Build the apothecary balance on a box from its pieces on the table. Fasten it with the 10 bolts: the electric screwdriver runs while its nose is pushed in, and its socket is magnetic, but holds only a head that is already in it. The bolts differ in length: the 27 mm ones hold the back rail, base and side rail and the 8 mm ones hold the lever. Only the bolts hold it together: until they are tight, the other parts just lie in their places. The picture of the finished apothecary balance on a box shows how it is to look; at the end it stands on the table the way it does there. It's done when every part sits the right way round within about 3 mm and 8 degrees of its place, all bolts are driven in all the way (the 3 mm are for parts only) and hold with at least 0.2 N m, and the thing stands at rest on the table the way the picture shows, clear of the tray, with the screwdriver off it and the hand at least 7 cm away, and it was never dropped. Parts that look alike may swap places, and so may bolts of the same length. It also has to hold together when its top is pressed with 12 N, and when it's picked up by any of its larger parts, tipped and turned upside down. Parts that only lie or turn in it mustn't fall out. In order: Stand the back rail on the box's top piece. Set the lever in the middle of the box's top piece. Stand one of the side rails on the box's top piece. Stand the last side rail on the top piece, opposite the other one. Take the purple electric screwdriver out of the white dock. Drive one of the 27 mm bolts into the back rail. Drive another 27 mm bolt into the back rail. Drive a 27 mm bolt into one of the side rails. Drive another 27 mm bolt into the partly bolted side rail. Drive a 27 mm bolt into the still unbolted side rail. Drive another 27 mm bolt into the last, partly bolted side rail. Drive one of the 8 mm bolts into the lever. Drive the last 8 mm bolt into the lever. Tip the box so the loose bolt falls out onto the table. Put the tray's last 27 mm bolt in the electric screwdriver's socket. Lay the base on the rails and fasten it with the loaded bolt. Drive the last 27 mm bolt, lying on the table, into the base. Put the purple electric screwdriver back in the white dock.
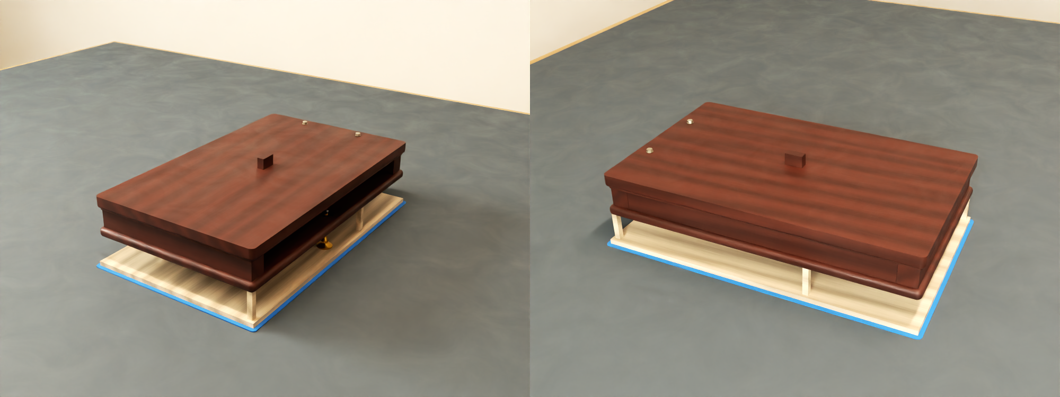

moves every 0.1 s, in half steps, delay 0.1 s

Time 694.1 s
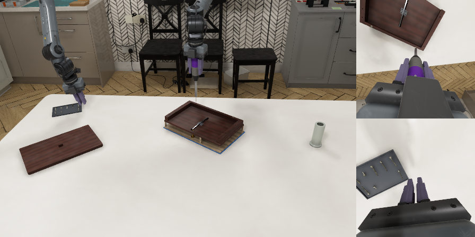C532 R367690592516598509598483508011e350553615 L513646573498600502409497542035e538571657

R429516534488478518500 L501506502
R440512528489482515500
R459508520491486510500 L500500500
R475506514494490507500 L501500497
R487504505
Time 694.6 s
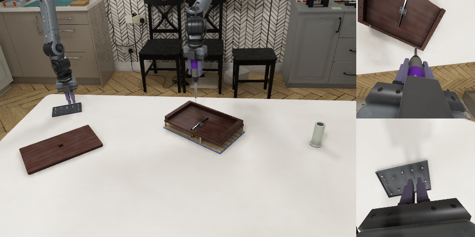C532 R352694600502600501596498527011e349551619 L513647573498600502409497542035e537571657

hold
R500500500
hold
hold
hold
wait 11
